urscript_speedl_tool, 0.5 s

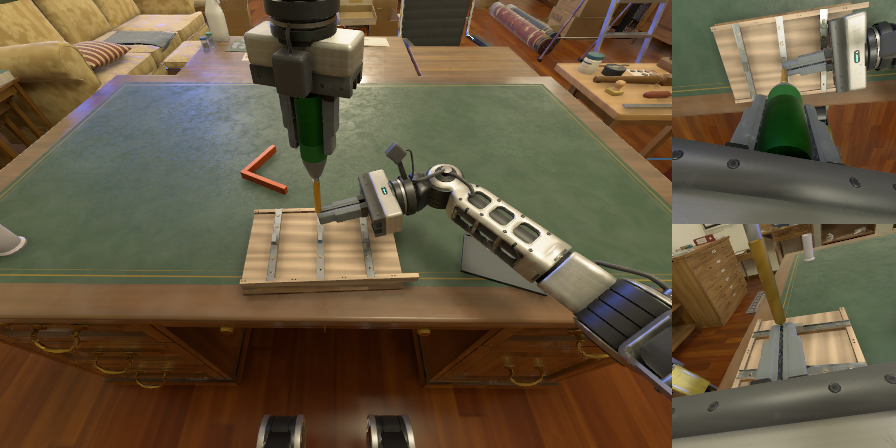R -19 361 323, -97 16 -17, -17 1 98, 2. L -31 208 318, 0 100 1, 95 0 -32, 37. Base. Head 0 50. Camera 466, 0 77 64, 100 0 0

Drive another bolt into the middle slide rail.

speedl(in_tool([0.000, 0.000, 0.000, 0.00, 0.00, 0.00]), a=5) # right
rq_move(255) # right
speedl(in_tool([0.000, 0.001, 0.004, 0.00, 0.00, -0.01]), a=5) # left
rq_move(255) # left
set_base([0.000, 0.000, 0.000])
set_head([0.00, 0.00])
